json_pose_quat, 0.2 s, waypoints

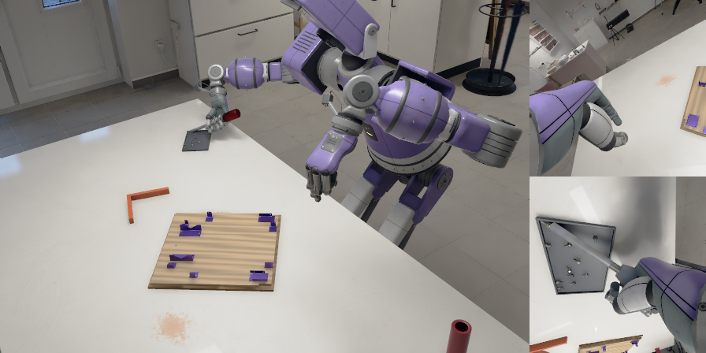R 324 -514 61, 76 61 -21, -41 22 -88, 0, tips 35 64 102, 20 38 67, 5 38 66, -10 35 60. L 471 331 319, 0 0 -100, -97 -25 0, 5, tips 15 -32 124, 15 -62 125, 7 -44 74, -10 -41 66. Base. Camera 1052 1083 983, -43 -72 -55, -84 54 -6
{"right": {"position": [0.324, -0.514, 0.061], "rotation": [0.614, -0.609, 0.482, -0.142], "gripper": 0.000, "thumb": [0.035, 0.064, 0.102], "index": [0.020, 0.038, 0.067], "middle": [0.005, 0.038, 0.066], "ring": [-0.010, 0.035, 0.060]}, "left": {"position": [0.471, 0.331, 0.319], "rotation": [0.000, 0.792, -0.611, 0.000], "gripper": 0.005, "thumb": [0.015, -0.032, 0.124], "index": [0.015, -0.062, 0.125], "middle": [0.007, -0.044, 0.074], "ring": [-0.010, -0.041, 0.066]}, "base": [0.000, 0.000, 0.000]}

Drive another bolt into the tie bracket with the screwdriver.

{"right": {"position": [0.325, -0.516, 0.061], "rotation": [0.613, -0.607, 0.486, -0.139], "thumb": [0.034, 0.064, 0.102], "index": [0.021, 0.045, 0.059], "middle": [0.005, 0.045, 0.060], "ring": [-0.010, 0.044, 0.053]}, "left": {"gripper": 0.006}}
